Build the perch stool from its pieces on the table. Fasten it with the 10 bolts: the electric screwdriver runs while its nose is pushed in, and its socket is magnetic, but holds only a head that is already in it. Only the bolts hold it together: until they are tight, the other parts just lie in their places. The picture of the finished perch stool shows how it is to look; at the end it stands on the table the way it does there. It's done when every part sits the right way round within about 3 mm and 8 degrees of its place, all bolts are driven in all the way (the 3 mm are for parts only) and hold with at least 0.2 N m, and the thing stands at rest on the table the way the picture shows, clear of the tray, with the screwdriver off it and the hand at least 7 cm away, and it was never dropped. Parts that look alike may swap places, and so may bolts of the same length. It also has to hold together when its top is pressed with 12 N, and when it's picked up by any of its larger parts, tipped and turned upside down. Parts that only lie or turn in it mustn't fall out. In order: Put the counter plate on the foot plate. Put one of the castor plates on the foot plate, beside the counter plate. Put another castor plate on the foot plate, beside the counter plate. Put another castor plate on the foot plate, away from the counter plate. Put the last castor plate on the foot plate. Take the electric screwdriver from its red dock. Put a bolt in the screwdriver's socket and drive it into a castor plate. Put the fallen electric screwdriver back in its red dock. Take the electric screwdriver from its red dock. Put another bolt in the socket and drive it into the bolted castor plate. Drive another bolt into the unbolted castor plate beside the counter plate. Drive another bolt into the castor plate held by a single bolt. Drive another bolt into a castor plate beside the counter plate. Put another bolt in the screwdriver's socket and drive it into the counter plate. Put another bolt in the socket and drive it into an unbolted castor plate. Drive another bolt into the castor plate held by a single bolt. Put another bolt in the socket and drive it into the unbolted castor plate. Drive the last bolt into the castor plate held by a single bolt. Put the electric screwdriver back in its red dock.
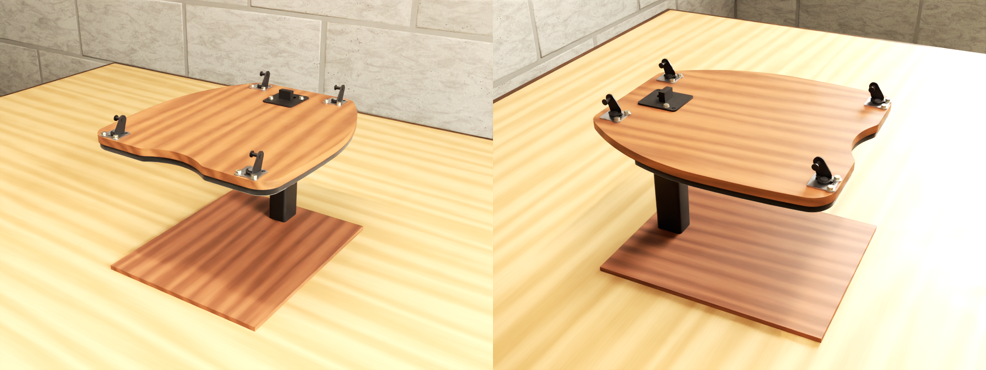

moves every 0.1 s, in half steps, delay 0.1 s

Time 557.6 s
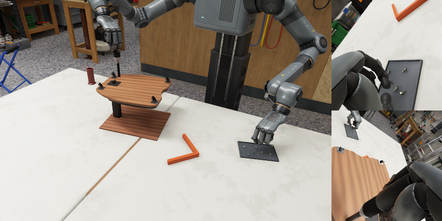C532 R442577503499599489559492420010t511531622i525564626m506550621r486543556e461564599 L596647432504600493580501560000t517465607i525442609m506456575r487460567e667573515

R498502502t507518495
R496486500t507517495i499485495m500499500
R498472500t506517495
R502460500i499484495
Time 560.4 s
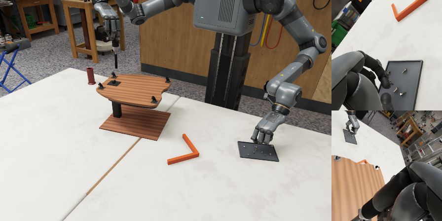C532 R442565503500600491559493420012t514529623i525561626m506554624r487541560e458559596 L596647431504600493580501560000t517465607i525442609m506456575r487460567e667573515

Rr500499503
R500502500t502503501i500502500m500504501r500500506
Rt501502501r500499505
Rr500500504
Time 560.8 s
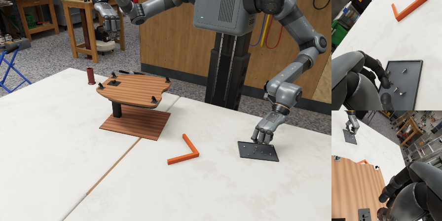C532 R442565503500600491559493420008t517534624i525558625m506558625r487540565e458559596 L596647431504600493580501560000t517465607i525442609m506456575r487460567e667573515

hold
hold
hold
hold
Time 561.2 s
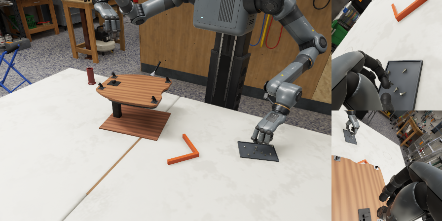C532 R442565503500600491559493420008t517534624i525559625m506559625r487540567e458559596 L596647431504600493580501560000t517465607i525442609m506456575r487460567e667573515

hold
hold
hold
hold
